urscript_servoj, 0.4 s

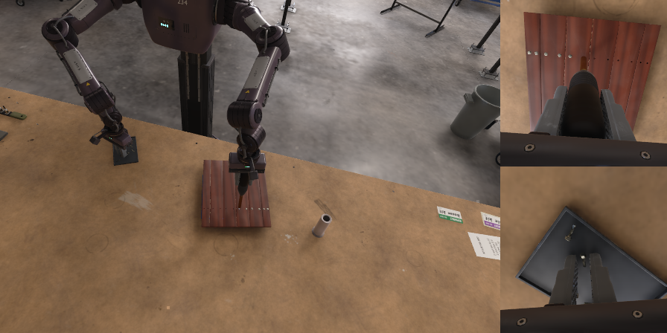R joints 68 29 -97 80 -68 -16 -23, 478 -129 17, 0 1 -100, -31 -95 -1, 12. L joints 101 37 -122 50 -76 23 119, 611 403 212, 0 1 -100, 27 -96 -1, 33. Torso joints 769. Base. Camera 1228 452 1038, -64 -4 -77, -21 97 12
servoj([1.1863, 0.5035, -1.6968, 1.3930, -1.1922, -0.2709, -0.4042]) # right
rq_move(226) # right
servoj([1.7690, 0.6395, -2.1358, 0.8660, -1.3244, 0.4023, 2.0841]) # left
rq_move(178) # left
set_torso([0.769])
set_base([0.000, 0.000, 0.0000])

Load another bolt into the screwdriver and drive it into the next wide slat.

servoj([1.1848, 0.5026, -1.6990, 1.3922, -1.1902, -0.2738, -0.4042]) # right
servoj([1.7733, 0.6485, -2.1280, 0.8881, -1.3275, 0.3942, 2.0950]) # left
rq_move(254) # left
set_base([0.000, 0.000, 0.0002])
